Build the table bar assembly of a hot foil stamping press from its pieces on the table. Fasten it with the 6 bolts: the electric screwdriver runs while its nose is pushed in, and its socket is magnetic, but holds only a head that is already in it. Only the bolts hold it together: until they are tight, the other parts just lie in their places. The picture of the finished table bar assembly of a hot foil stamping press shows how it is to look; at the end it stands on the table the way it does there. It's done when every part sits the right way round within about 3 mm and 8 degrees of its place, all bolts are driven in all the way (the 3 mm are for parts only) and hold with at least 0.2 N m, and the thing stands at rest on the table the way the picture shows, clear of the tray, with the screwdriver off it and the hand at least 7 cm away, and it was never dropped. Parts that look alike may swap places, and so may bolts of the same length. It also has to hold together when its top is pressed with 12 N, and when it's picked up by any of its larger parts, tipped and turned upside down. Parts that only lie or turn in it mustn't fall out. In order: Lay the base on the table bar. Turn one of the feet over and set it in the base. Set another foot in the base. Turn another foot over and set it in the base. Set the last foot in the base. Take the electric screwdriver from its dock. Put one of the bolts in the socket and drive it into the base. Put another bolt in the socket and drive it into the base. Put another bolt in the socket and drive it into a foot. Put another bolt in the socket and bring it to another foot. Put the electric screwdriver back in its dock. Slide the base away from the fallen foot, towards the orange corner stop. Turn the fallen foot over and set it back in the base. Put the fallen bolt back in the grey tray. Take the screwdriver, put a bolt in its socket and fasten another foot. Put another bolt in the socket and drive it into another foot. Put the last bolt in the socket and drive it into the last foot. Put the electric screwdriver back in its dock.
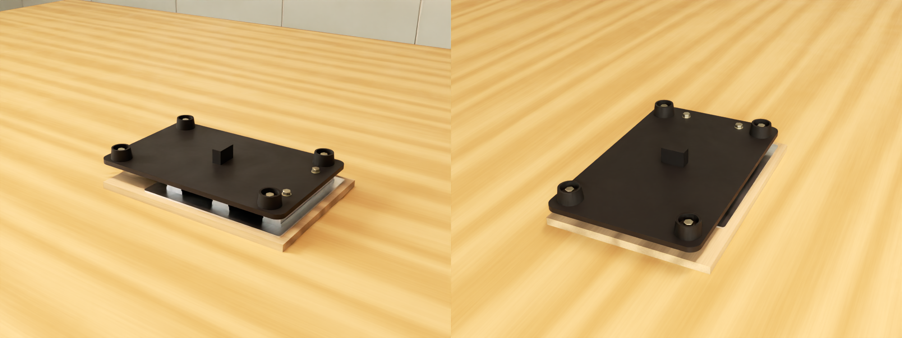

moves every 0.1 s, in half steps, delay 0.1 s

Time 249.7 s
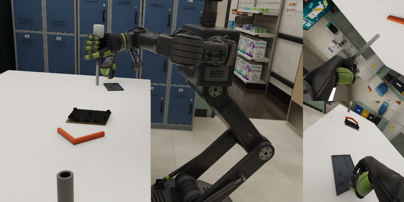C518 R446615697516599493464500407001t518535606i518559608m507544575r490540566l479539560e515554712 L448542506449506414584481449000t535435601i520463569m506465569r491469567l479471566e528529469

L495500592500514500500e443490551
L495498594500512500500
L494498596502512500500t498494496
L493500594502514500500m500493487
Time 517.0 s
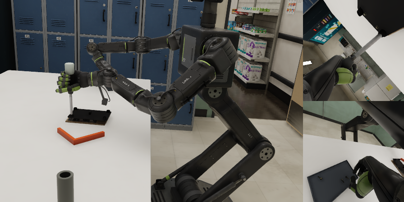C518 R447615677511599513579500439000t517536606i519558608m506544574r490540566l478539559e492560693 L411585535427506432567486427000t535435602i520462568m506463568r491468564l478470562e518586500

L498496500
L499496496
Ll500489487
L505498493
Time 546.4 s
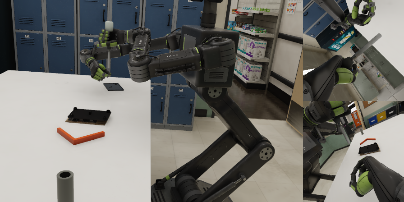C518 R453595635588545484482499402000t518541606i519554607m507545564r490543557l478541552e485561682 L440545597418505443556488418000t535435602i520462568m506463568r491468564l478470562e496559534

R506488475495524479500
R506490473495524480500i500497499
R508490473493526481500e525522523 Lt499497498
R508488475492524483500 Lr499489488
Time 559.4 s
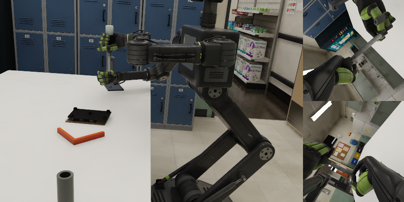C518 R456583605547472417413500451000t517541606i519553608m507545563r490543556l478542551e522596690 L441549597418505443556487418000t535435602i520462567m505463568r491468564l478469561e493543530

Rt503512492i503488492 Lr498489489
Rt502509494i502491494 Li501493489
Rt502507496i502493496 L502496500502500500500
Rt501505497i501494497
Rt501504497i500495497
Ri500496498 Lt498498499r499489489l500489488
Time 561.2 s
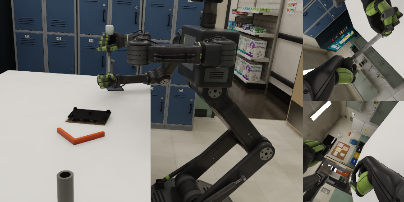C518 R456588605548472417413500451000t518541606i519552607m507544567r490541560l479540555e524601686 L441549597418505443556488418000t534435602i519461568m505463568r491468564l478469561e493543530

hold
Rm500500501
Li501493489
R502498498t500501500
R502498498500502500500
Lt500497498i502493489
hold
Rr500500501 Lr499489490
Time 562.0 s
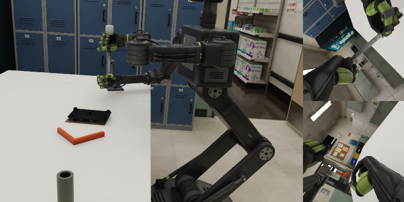C518 R456588605547472416413500451000t518541606i519552607m507544568r490541560l479540555e524601685 L441549597418505443556488418000t535435602i520462567m505463568r491468564l478469561e493543530

hold
hold
Lm499494490
hold
hold
hold
Lm500494490
Li501493489l499490488
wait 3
R501498506507500503500t501507496i501494497e500498502 L497500490m501494490
R501498518515500508500t502514491i503487492r499500499e501492508 L489504479502498500500
R498500529524500515500t502515490i503487491m500500498r499501498l500501499 L478510463502496500500
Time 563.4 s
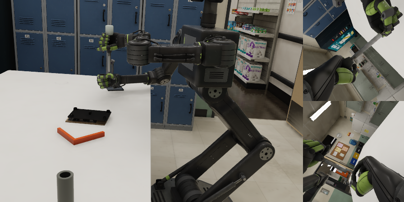C518 R456588606547475415413500451000t518542606i519551607m507544568r490541561l479540555e525600686 L440550596418505443556488418000t535435602i520462567m506463568r491468564l478469561e494544528

R495502537533500520500t503520486i504482487m500500497r500501497l500501498 L471514450500496500500
R494500543540500523500t502517488i503485489 L463518441500496498500
R495498549542500524500t503520485i504482486m500500498l500500498 L458522435502496498500t498498499
R493498549544496526500t503518487i504484488l500500499 L456528432502494500500
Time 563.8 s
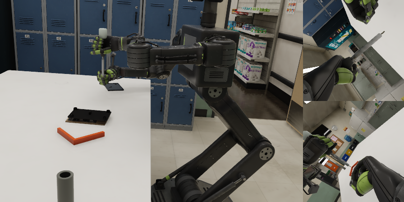C518 R454590615549505413413500451000t518542606i520551607m507544565r490542558l479541553e523590697 L432554585420505440559488420000t535435602i520462567m506463568r491468564l478469561e495546519

R492498546544488526500t501510493i501491494m500499504r500500502l501499502 L460534431500494500500i500493489
R492496540540482527500t500499499i500502500m500498506r500499504l501499506 L462538435500494500500e513514464
R493498537536476527500t499498500i499503501m499500509r500497505l500498506 L463540437502494500500
R495498537534470525500t499495500i498506501r500497504l500499503 L462540443502494500500m500494490l500489488
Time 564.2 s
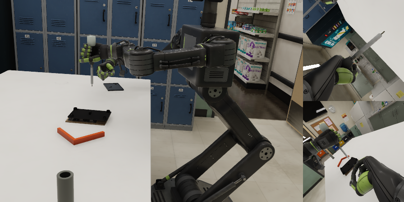C518 R453591624551537423417500445000t518542606i520551607m507543568r490541560l479540555e518581701 L423561572423504437562488423000t534435602i520461568m506463568r491468564l478469561e497549512

R495500537532470528500t500498501i499502501r500499503l500500502 L464544447500494498500
R495500537531470530500t500497500i499503500 L469538452500496500500i501493489
R497504535531470532500i500501500 L478534461502496500500
R497504535529470534500t500498500i500502500r500501501l500500501 L486528472
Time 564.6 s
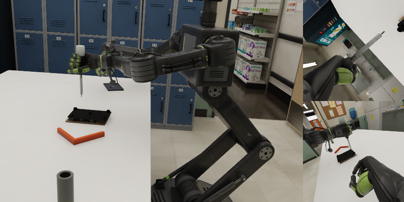C518 R451593634555565447431500428000t517538606i519556608m506544574r490539565l479539559e511574701 L415571560425504434566488426000t534435602i520461568m506463568r491468564l479469561e500554507

R501504534525472535500i500501500 L494524485t500497498e500508500
R501506536523472537500r500501501 L499522492
R501508536522470537500t500499500 L501520496i502493489
R501508536520470540500 L502514498m499494491
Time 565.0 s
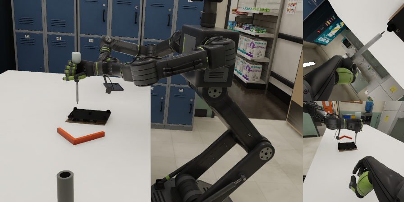C518 R450596644541588477451500413000t517537606i519557608m506544574r490540566l479539560e509570703 L412578556426504433567488426000t535435602i520461568m506463568r491468564l479469561e501558506

R503510534518470540500t500499500i500501500 L502504498l499490488
R500516540511466533500
R495526553505458521500
R493534564503452510500
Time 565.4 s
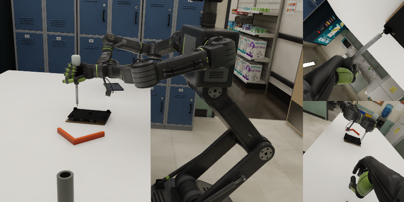C518 R449600652521598494471500404000t517536606i519558608m506544574r490540566l479539560e511568705 L412580556426504433566488426000t535435602i520462567m505463568r491468564l478469561e501558506

R491534564501450504500 Lt499498499m500494490
R491534564500448502500
R491534564502448500500
R492530558502450500500e455488468
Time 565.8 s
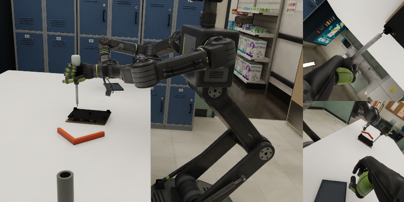C518 R447608667517599501508500400000t517536606i519558608m506544574r490540566l479539560e506569701 L412580556426504433566488426000t535435602i520462567m505463568r491468564l478469561e501558506

R495524551500456500500e460476475 Li501493489
R496518545502466500500e467474482 Lm501494490r498489489
R499512533502476500500
R501506518500484500500
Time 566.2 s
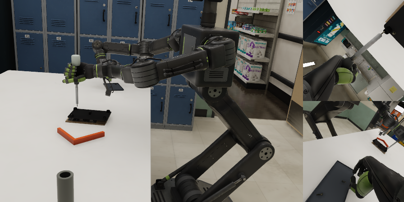C518 R445614679516599506539500408000t517536606i519558608m506544574r490540566l479539560e498565696 L412580556426504433566488426000t535435602i520462567m505463568r491468564l478469561e501558506

R501498506
hold
hold
Lm500494490
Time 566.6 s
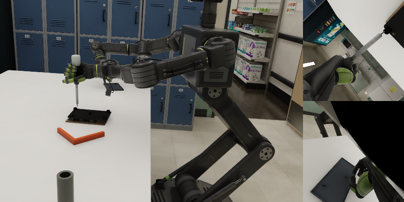C518 R445615682516599507546499411000t517536606i519558608m506544574r490540566l479539560e496564694 L412580556426504433566488426000t535435602i520462567m506463568r490468564l478469561e501558506

hold
Ll499490487
Lr499489490
hold
Li500493489
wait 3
Lt499497498
hold
Li501493488
hold
hold
Lm499494490
L502498498
L499500496i502493489
L497502496m500494490
L495502497
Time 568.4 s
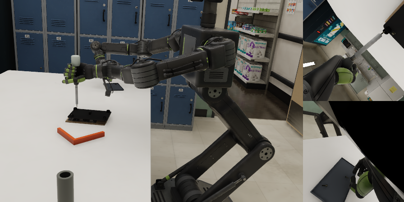C518 R445615682516599507545500411000t517536606i519558608m506544574r490540566l479539560e496564694 L411581556426504433567488426000t535435602i520462567m505463568r491468564l478469561e501559506

L496500499
L496502499
L498502498
L499502496
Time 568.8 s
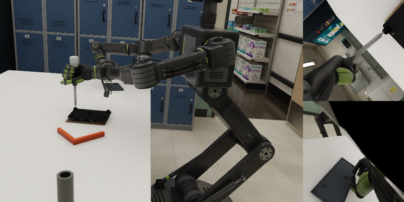C518 R445615682516599507545500411000t517536606i519558608m506544574r490540566l479539560e496564694 L410582556426504433567488426000t535435602i520462567m505463568r491468564l478469561e501559507

L502502498
L502502498
L502500498i501493489m501494490
hold
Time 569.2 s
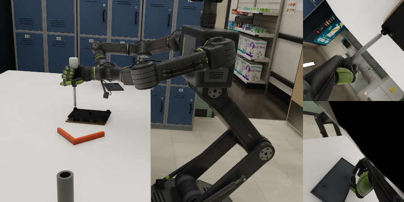C518 R445615682516599507545500411000t517536606i519558608m506544574r490540566l479539560e496564694 L410583555426504433566488426000t535435602i520462567m505463568r491468564l478469561e501560507

L502498498l500489488
hold
hold
Lm500494490
hold
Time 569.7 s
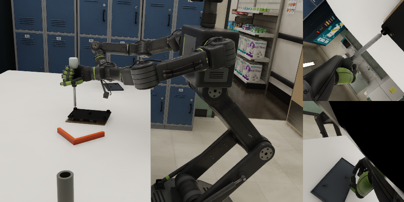C518 R445615682516599507545500411000t517536606i519558608m506544574r490540566l479539560e496564694 L410583555426505433566488426000t535435602i520462567m506463568r491468564l479469561e501560507

hold
Lt498498499l499490488
hold
L502496498
L500496498
L499496496r499489490
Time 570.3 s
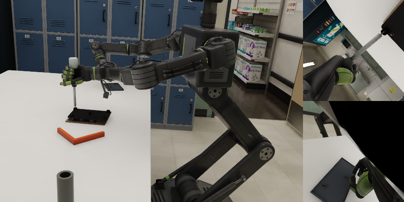C518 R445615682516599507545500411000t517536606i519558608m506544574r490540566l479539560e496564694 L409583555426505433566488426000t534435602i520462567m506463568r491468564l478469561e501560507

L501496496
L505496495
Lt499497498
L506496499
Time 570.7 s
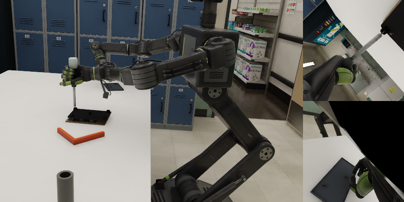C518 R445615682516598507545500411000t517536606i519558608m506544574r490540566l479539560e496564694 L410583555426505433566488426000t534435602i520462567m506463568r491468564l479469561e501560507

R504498499 L506498501
L505498503m499494490
L501498504
L498498502
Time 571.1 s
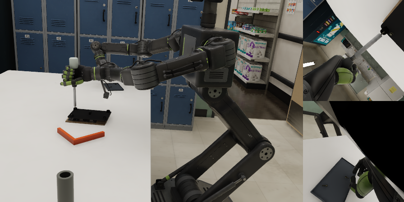C518 R445615682516599507545500411000t517536606i519558608m506544574r490540566l479539560e496565695 L410583555426504433567488426000t534435602i520462567m505463568r491468564l478469561e501560507

L498496500m500494490
L499496496
L501496494
L505496493
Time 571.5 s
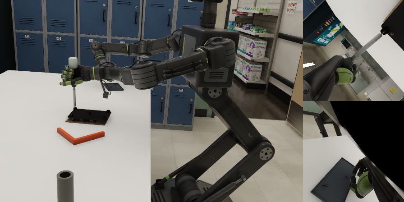C518 R445615682516598507545500411000t517536606i519558608m506544574r490540566l479539560e496565694 L409583555426505433566487426000t534435602i520462567m505463568r491468564l478469561e501560507

L507496495
L508496499i501492489
L506498501
L502498502
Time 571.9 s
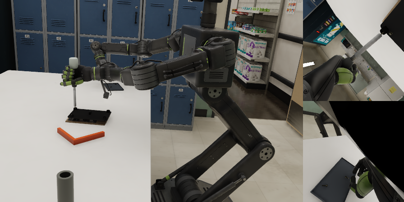C518 R445615682516599507545500411000t517536606i519558608m506544574r490540566l479539560e496565695 L410583555426504433567488426000t534435602i520461567m505463568r491468564l478469561e501560507

L500498502m501494490
L500498500
Lt500497498
hold
hold
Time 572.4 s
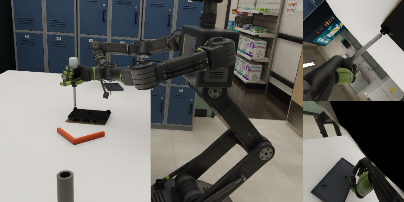C518 R445615682516599507545500411000t517536606i519558608m506544574r490540566l479539560e496565694 L410583555426505433566487426000t535435602i520461567m506463568r491468564l478469561e501560507

hold
Lm500494490
Le546636528
L502496500
L499500482i501493489
L500496488
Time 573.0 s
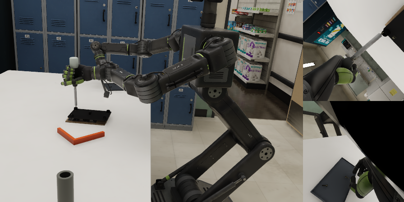C518 R445615682516599507545500411000t517536606i519558608m506544574r490540566l479539560e496565694 L410583557426506433566488426000t535434602i520461567m506463567r491468564l478469561e506575510

L501494496
L504496497t499498498
L506496499
hold
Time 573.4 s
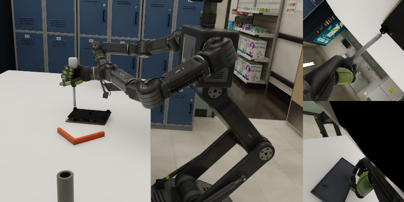C518 R445615682516598507545500411000t517536606i519558608m506544574r490540566l479539560e496565694 L409583555426505433566488426000t535434601i520461567m506463567r491468564l478469561e507577510

L504498501
L503498504
Lt499498499
L500498500
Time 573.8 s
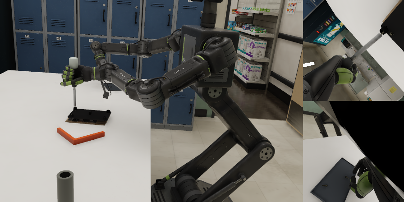C518 R445615682516599507545500411000t517536606i519558608m506544574r490540566l479539560e496565694 L410583555426504433567488426000t535434601i520461567m506463567r491468564l478469561e507577510

L498498498
L499498496
L501498494t499498499
L505496493
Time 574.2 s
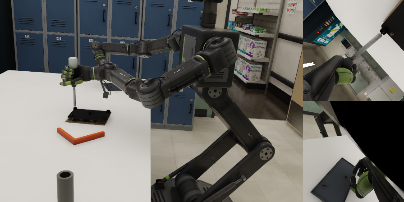C518 R445615682516599507545500411000t517536606i519558608m506544574r490540566l479539560e496565694 L409583555426505433566487426000t535434601i520461567m506463567r491468564l478469561e507577510

L507496495t499498500
L508496499
L507496503m499494490
L503496506
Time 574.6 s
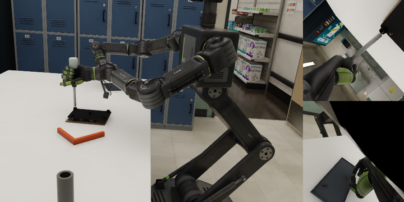C518 R445615682516598507545500411000t517536606i519558608m506544574r490540566l479539560e496565694 L410583555426505433567488426000t535435602i520461567m506463567r491468564l478469561e507577509

L499498504
L496498503t499498498
L496496499
L499496494m500494491l499490487
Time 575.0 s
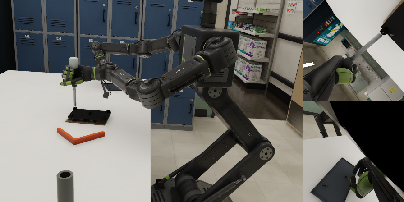C518 R445615682516599507545500411000t517536606i519558608m506544574r490540566l479539560e496565694 L409583556426505433566487426000t535435602i520461567m505463567r491468564l478469561e507577510

L503496490
L507496491
L509496495
L510498501m501494491
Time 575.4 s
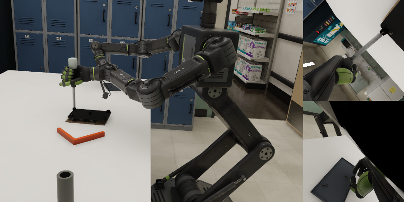C518 R445615682516598507545500411000t517536606i519558608m506544574r490540566l479539560e496565694 L409583555426505433566488426000t535435602i520461567m505463567r491468564l478469561e507577509

L507498505
hold
L498498500
L498498498t499498498
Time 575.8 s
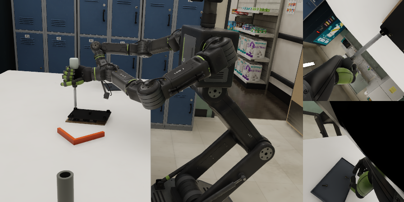C518 R445615682516598507545500411000t517536606i519558608m506544574r490540566l479539560e496565695 L410583555426504433566488426000t535435602i520461567m506463567r491468564l478469561e507577510

hold
L502498498
Lt499498499
hold
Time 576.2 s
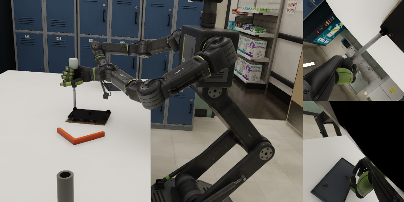C518 R445615682516598507545500411000t517536606i519558608m506544574r490540566l479539560e496565694 L409584555426504433566488426000t535435601i520461567m506463567r491468564l478469561e507577510

hold
hold
Lm500494491e553606573
hold
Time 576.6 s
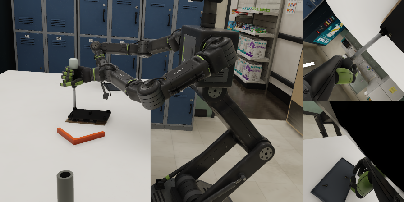C518 R445615682516598507545500411000t517536606i519558608m506544574r490540566l479539560e496565694 L409583556426504433566488426000t535435601i520461567m506463567r491468564l478469561e507577510

Lr498489490
L503502492498498500500
Lt499498500
hold
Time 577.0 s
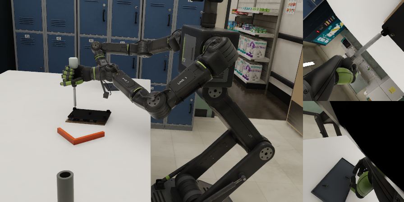C518 R445615682515599507545500411000t517536606i519558608m506544574r490540566l479539560e496564694 L410583556426505432567488426000t535435601i520461567m506463567r490468563l478469561e514591519

hold
Li502493489
Lr499489490
Lt499497498l500489488
hold
Li501493489m499494491
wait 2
Lm500494491
L506502497t499497497
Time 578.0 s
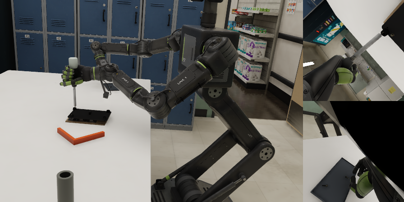C518 R445615682516599507545500411000t517536606i519558608m506544574r490540566l479539560e496564694 L409583555426505432567488426000t535435602i520461567m505463567r491468563l479469561e514591519

L508502499
L508502499l499490488
L508502499
L510502499t499498499m501494491r499489490
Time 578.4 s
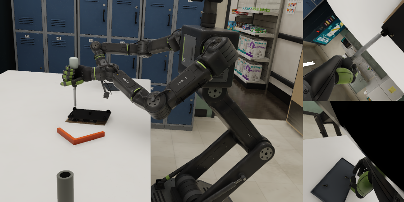C518 R445615682516599507545500411000t517536606i519558608m506544574r490540566l479539560e496564694 L410583555427505432567489427000t535434601i520461567m505463567r491468563l478469561e515591519

L510502501
L510502501l500491488
L510504501
L510504501
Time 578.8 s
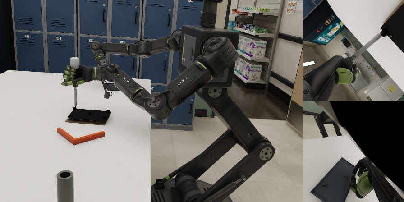C518 R445615682516599507545500411000t517536606i519558608m506544574r490540566l479539560e496564694 L411583556427504432567489427000t535434601i520461567m506463567r491468563l478469561e515592519

hold
hold
hold
hold
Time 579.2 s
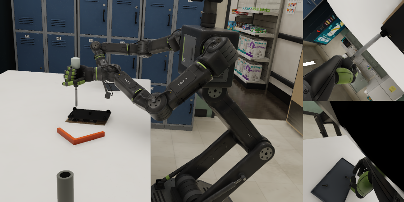C518 R445615682516599507545500411000t517536606i519558608m506544574r490540566l479539560e496564694 L412583556427504432567489427000t535434601i520461567m506463567r491468563l478469561e515592519

hold
L504502501m500494491
L504500501t499499499
L502498500
